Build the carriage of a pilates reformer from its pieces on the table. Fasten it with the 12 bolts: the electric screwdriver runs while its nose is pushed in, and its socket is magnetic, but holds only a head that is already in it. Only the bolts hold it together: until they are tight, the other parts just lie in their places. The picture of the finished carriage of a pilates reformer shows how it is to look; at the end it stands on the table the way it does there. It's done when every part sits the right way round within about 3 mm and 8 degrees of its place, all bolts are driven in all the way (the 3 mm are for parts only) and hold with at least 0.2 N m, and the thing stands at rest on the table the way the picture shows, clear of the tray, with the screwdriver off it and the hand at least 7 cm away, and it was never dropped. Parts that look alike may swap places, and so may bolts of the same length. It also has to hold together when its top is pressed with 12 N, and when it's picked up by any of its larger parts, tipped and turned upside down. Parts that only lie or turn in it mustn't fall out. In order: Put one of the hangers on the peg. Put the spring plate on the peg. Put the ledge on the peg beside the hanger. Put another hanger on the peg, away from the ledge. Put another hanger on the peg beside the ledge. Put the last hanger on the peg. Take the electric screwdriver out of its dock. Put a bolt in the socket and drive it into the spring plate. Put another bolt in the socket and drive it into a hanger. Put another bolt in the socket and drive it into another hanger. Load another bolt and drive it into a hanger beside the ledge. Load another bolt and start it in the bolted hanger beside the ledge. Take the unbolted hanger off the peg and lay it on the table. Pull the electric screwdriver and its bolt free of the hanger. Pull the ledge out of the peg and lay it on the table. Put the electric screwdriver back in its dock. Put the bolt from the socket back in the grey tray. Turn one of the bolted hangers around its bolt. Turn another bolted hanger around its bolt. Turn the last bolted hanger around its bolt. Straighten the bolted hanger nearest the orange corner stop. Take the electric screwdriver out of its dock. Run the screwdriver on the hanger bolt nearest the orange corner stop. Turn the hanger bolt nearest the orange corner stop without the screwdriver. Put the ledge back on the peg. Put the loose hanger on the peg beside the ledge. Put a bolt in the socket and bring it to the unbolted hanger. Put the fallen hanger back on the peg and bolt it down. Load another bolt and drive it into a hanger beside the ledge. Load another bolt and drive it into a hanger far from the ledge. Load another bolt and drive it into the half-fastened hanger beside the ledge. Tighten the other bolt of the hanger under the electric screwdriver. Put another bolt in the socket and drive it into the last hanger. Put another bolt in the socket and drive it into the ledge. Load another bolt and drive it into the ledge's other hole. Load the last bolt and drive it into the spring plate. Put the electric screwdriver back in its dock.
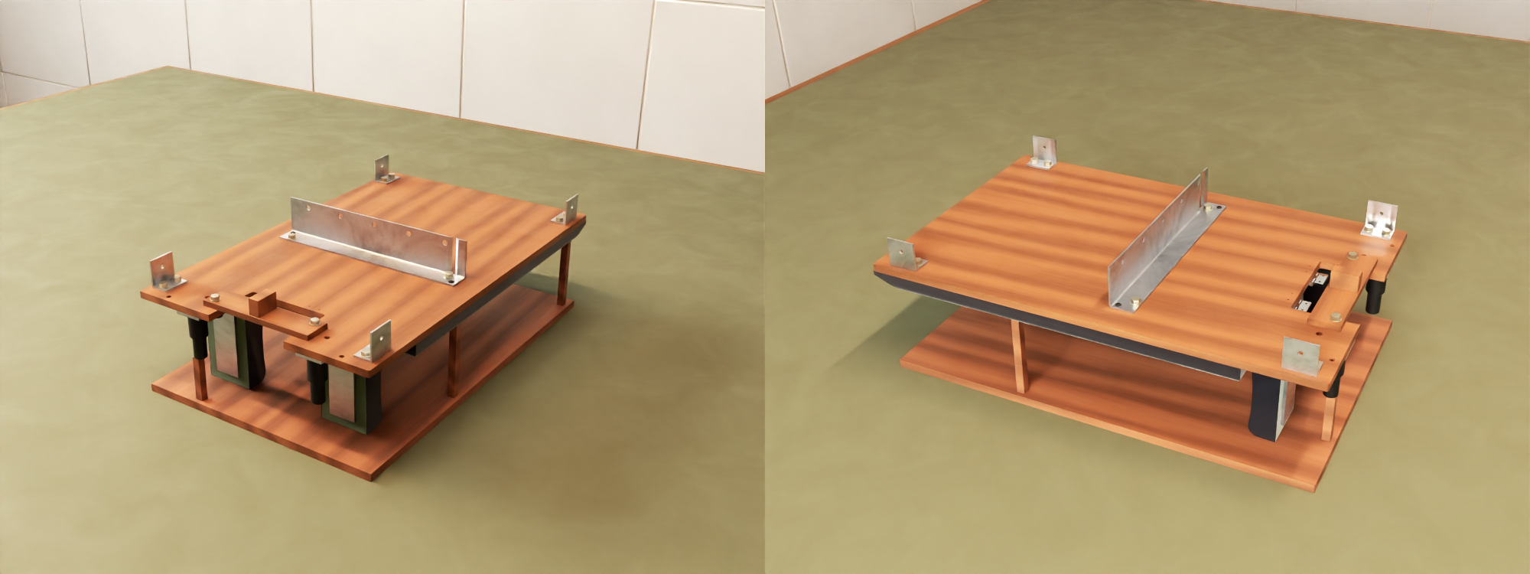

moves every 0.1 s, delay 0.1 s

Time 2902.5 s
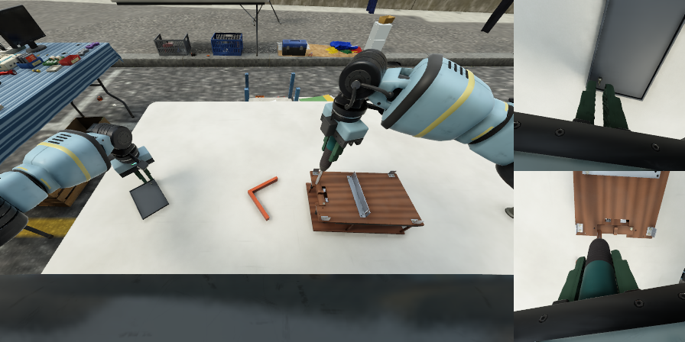C552 R552595339501600500524500403033e610550291 L396645354500600500425500434011e384572279

hold
hold
hold
hold
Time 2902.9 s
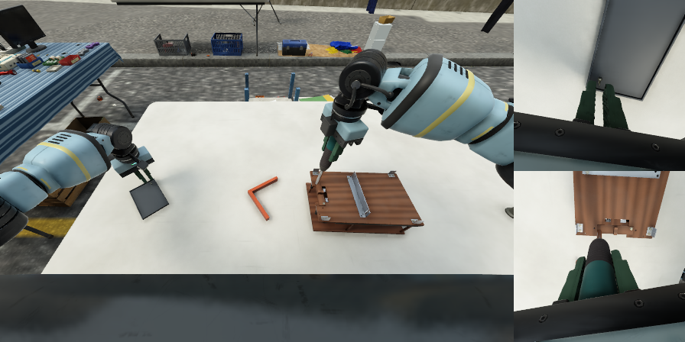C552 R552595339501600500524500403033e610550291 L396645354500600500425500434011e384572279

hold
hold
hold
hold
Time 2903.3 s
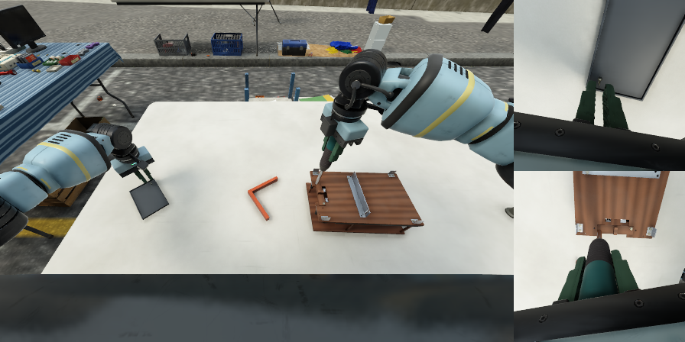C552 R552595339501600500524500403033e610550291 L396645354500600500425500434011e384572279

hold
hold
hold
hold
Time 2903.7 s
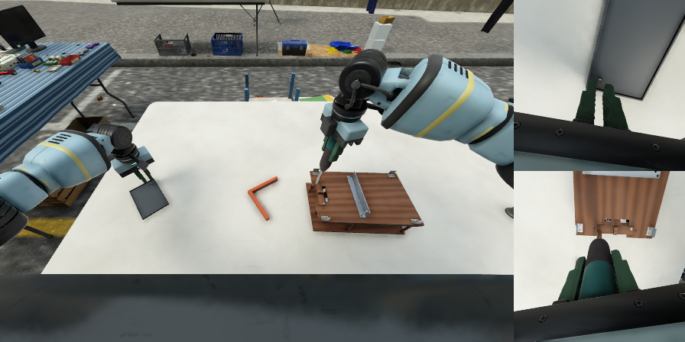C552 R552595339501600500524500403033e610550291 L396645354500600500425500434011e384572279

hold
hold
hold
hold
